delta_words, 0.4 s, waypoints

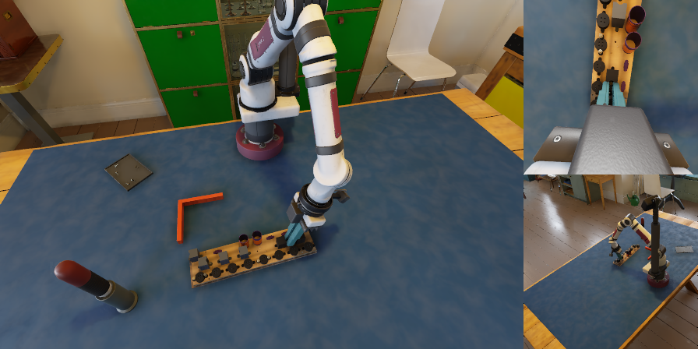R 54 576 268, -28 96 -10, -28 2 96, 6. Camera 614, -2 77 64, 100 3 0

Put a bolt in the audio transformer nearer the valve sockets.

R open 15
